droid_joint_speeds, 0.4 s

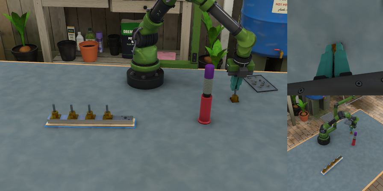R joints -37 36 38 104 -31 62 53, 125 378 59, -20 -4 -98, -18 98 0, 7. Camera 1293 145 668, -86 -10 -50, -11 99 -1

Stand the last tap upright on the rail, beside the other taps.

[0.01, 0.03, -0.01, -0.04, 0.00, 0.04, -0.05, 0.92]
